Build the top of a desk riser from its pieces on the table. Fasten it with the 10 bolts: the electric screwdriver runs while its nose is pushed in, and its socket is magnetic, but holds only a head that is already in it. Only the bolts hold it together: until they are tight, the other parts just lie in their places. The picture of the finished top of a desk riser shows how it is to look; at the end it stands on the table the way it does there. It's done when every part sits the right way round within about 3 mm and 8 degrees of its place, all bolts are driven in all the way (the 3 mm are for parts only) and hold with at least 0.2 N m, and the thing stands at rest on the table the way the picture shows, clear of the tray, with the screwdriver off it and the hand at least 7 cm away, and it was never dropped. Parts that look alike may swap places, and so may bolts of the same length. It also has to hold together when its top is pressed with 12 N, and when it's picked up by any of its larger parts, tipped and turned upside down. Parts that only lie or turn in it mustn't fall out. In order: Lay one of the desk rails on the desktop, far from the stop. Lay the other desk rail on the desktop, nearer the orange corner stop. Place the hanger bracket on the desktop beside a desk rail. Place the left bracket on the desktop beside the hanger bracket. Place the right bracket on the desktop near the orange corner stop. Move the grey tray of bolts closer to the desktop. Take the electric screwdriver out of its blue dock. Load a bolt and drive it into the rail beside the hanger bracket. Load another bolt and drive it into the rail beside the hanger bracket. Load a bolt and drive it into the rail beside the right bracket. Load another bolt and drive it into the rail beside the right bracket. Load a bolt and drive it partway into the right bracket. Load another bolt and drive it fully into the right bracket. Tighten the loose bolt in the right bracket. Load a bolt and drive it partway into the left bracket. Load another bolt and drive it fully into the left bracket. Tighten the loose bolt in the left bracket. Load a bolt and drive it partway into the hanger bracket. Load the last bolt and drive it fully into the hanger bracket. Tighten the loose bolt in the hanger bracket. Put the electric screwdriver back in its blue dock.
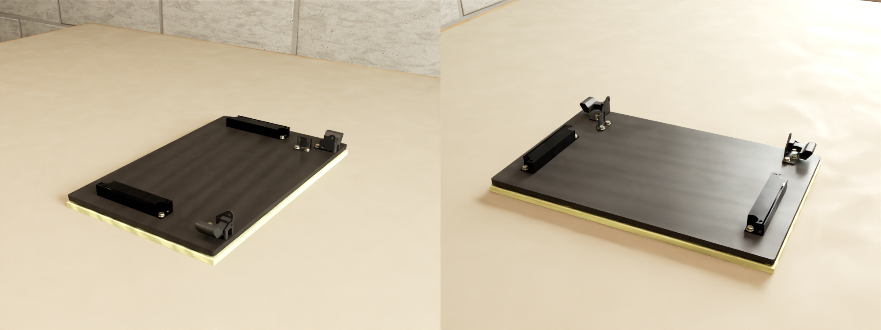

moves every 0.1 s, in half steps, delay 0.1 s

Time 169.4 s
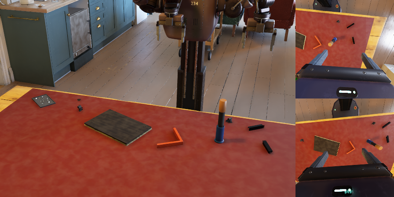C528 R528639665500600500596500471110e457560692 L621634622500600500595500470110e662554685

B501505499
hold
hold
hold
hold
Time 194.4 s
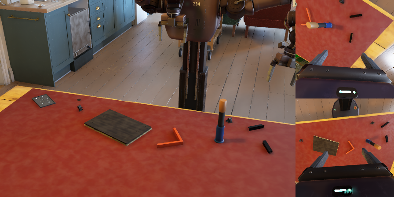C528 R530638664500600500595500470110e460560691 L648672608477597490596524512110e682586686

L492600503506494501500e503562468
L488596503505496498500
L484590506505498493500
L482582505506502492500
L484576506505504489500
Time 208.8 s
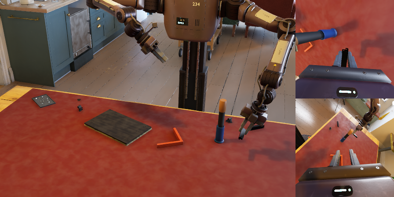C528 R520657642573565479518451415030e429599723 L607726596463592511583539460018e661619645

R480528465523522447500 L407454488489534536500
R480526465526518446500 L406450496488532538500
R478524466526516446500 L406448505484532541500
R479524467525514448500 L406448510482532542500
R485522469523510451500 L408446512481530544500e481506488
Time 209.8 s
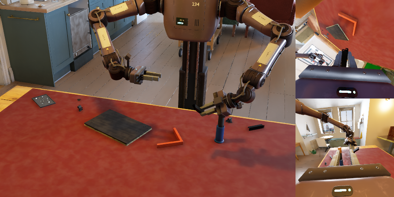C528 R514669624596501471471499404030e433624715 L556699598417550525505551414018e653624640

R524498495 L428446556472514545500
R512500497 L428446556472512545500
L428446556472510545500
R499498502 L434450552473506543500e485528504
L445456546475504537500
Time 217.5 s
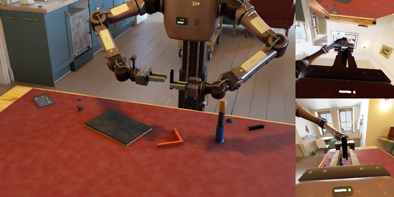C528 R520669622595500470470499405030e435626712 L526676621404500529471500404018e650637644

R521500496
R521498496
R519498497
R518500499
R514500497
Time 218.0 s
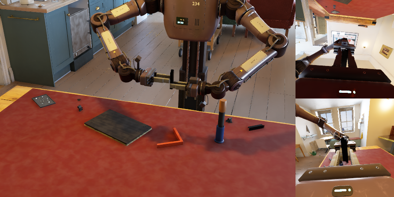C528 R526670621596501471471500404030e436627708 L526676621404500529471500404018e650637644

R510498498
R506498501
hold
hold
R498500504500500500470
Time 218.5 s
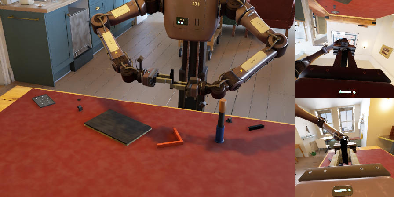C528 R528670620596501471471500404030e437628707 L526676621404500529471500404018e650637644

hold
hold
R501498503
hold
hold
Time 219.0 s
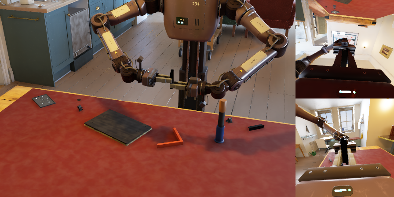C528 R528670620596501471471500404018e437628707 L526676621404500529471500404018e650637644

hold
hold
hold
hold
hold
hold
hold
hold
L499498502500500500515
L499498502500500500514
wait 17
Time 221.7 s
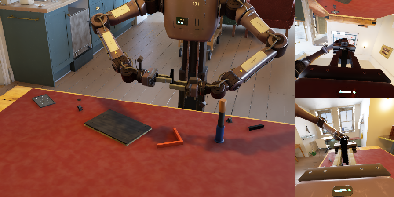C528 R528670620596501471471500404018e437628707 L525676621404500529471500404032e650637644

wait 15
L504498502
L506500501
L513500499
L521498496
L527498494
R498500504504500500500 L531498494
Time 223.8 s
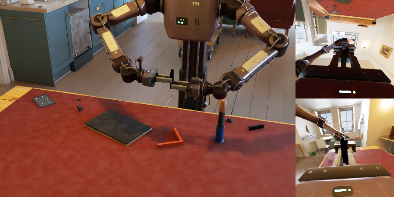C528 R528670620596501471471500404018e437628707 L528676620404500529471500404032e652636645

R491506505515500500500 L532498492
R483512510529502499500 L528498495
R469520515548504501500 L520500498
R459528519565506502500 L511498500
R454532521574510501500 L506498502
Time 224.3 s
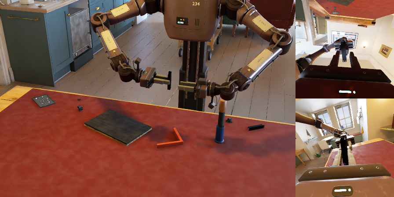C528 R524673622595507470470522407018e435626710 L536676618404500529471500404032e655634646

R451534522578512501500
R448534523579516499500
R448536523578520501500
R450536524578522501500
R448536523577526503500e494484508
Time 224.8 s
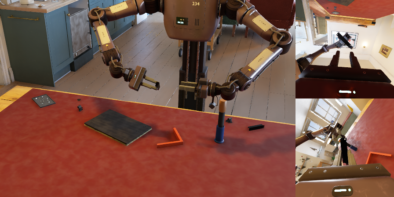C528 R510683627591529471460577451018e432622717 L536676618404500529471500404032e656634647

R448536523575530502500
R450534524573532503500
R449536526573536503500
R448534525570540504500
R448534525568542503500
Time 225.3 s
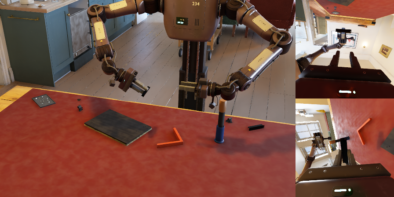C528 R496693634583550474456586526018e431619721 L536676618404500529471500404032e656634647

R448534525567546505500
R448534523566548504500
R448534525563550505500
R446536525560554507500
R446536525558556508500e499496497
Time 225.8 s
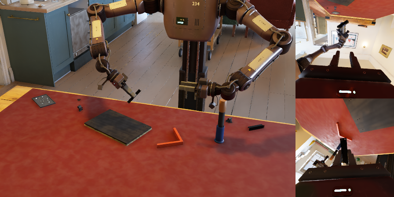C528 R479704641568570478486542589018e430618725 L536676618404500529471500404032e656634647

R448534525555558509500
R448532523552562510500 L502498501
R448532523551564509500
R447534523548566510500
R447534523545566511500
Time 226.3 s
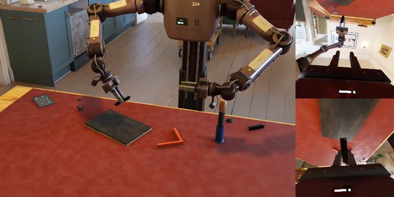C528 R466713647552583482535498594018e430618726 L536676618404500529471500404032e656634647

R446532525541568511500
R448532525538570514500
R444530524535572515500
R446530525533574514500
R447530523529576515500e501504492
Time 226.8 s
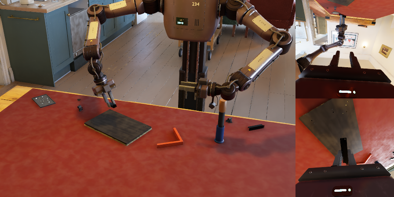C528 R450722653532594488585476546018e430620726 L536676618404500529471500404032e656634647

R446530525525576517500
R446530525523576518500
R449532526518574519500
R450532524514572519500
R456534520510564517500
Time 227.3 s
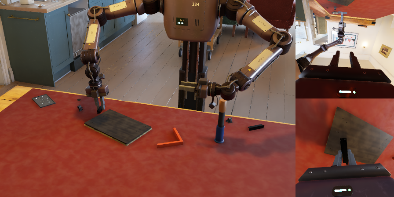C528 R435731659511599495595488473018e431622726 L536676618404500529471500404032e656634647

R467540516507548514500
R482542512505530509500
R492540508502516505500
R499532502
R501520503
